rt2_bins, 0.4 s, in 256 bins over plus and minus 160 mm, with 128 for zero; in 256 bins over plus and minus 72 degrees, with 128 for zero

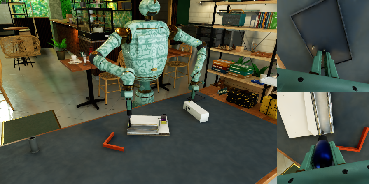R 443 -397 937, 0 0 -100, 88 -48 0, 35. L 294 324 779, -1 -3 -100, 90 -44 0, 9. Base. Camera 1427 -906 1505, -79 47 -39, 51 86 0

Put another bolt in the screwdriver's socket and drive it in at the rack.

0 128 128 128 128 128 128 199 128 128 126 128 128 128 233 128 128 128
